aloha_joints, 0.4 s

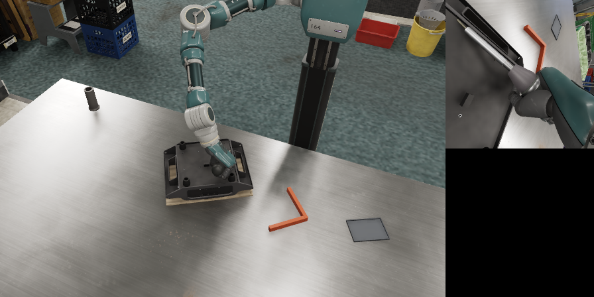R joints 79 39 -108 70 118 -43 -102, 631 -165 96, 43 -10 -90, -28 93 -24, 0, tips 37 64 102, 19 34 73, 5 33 73, -9 28 69, -21 27 68. Torso joints 761. Base. Camera 1330 145 1010, -65 -27 -71, -39 92 1
[1.382, 0.688, -1.880, 1.214, 2.062, -0.742, -1.789, 0.00, 0.037, 0.064, 0.102, 0.019, 0.034, 0.073, 0.005, 0.033, 0.073, -0.009, 0.028, 0.069, -0.021, 0.027, 0.068, 0.761, 0.000, 0.000, 0.000]

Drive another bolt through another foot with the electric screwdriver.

[1.382, 0.714, -1.887, 1.255, 2.051, -0.756, -1.763, 0.00, 0.034, 0.066, 0.102, 0.021, 0.043, 0.055, 0.006, 0.043, 0.057, -0.010, 0.040, 0.051, -0.023, 0.041, 0.048, 0.761, 0.000, 0.000, 0.000]
